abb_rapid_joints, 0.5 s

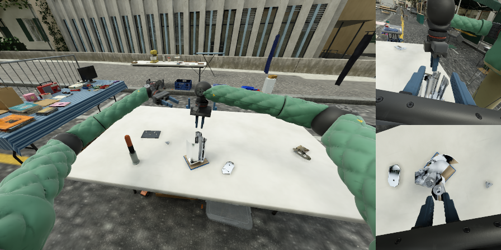R joints 89 25 -86 98 -86 93 -105, 758 34 260, -8 4 -100, 5 100 3, 20. L joints 67 44 -56 81 -31 87 -76, 825 195 360, -41 -90 -18, -91 41 0, 51. Torso joints 659. Base. Camera 154 15 677, 82 12 -56, 14 -99 0
T_ROB_R: MoveAbsJ [89.1,25.2,-85.9,97.5,-85.7,92.9,-104.6], vmax, fine, tool0;
T_ROB_R: g_MoveTo 19.7;
T_ROB_L: MoveAbsJ [66.5,43.5,-56.1,80.9,-31.2,87.2,-76.2], vmax, fine, tool0;
T_ROB_L: g_MoveTo 50.9;
Set_torso [659.3];
Set_base [0.0,0.0,0.0];

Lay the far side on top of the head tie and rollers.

T_ROB_R: MoveAbsJ [88.6,28.4,-85.4,98.5,-85.4,92.6,-102.8], vmax, fine, tool0;
T_ROB_R: g_MoveTo 33.3;
T_ROB_L: MoveAbsJ [66.6,43.5,-56.1,80.9,-31.3,87.2,-76.2], vmax, fine, tool0;
